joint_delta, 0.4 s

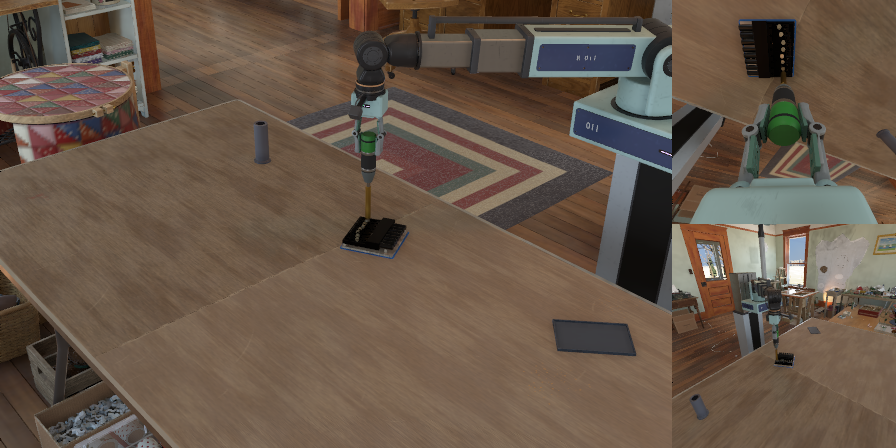R joints 35 93 93 93 0 -92 115, 579 -372 217, 0 -1 -100, 50 -87 1, 35. Torso joints 685. Base. Camera 1782 924 1040, -56 -66 -50, -76 65 -1

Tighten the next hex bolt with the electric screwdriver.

R538503495495566512465486
